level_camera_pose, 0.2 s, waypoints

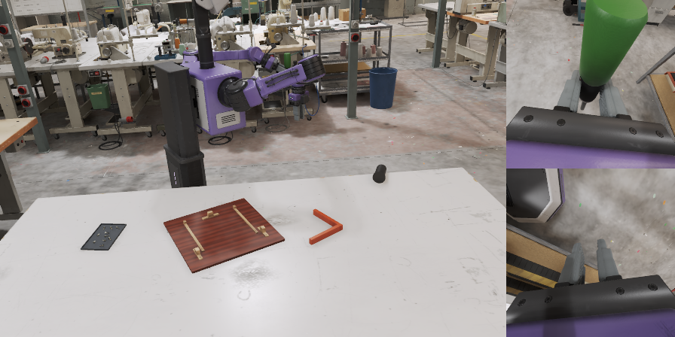R 173 690 1983, 0 100 0, 74 0 67, 22. L 149 558 2363, 86 50 -15, -17 1 -99, 31. Base. Camera 1562, -3 43 90, 100 7 0
R543672746500600500574500567022 L537640841586550485483501401031 B500500500

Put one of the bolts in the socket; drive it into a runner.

R543673746500600500574501567022 L538640841586550485483501402000 B472500500
